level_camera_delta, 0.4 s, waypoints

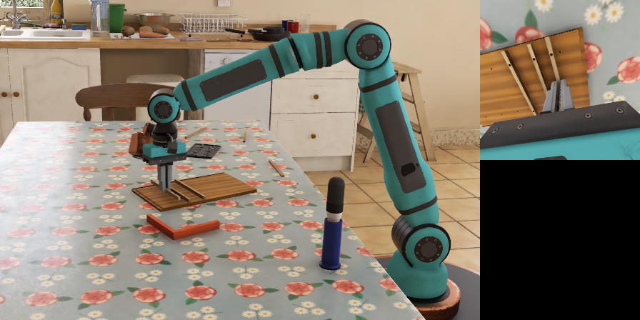R -187 599 1656, 0 100 -1, -83 0 -56, 5. Base. Camera 1395, 1 30 95, 100 -3 0

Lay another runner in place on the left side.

R495504496500500500501 B500500500
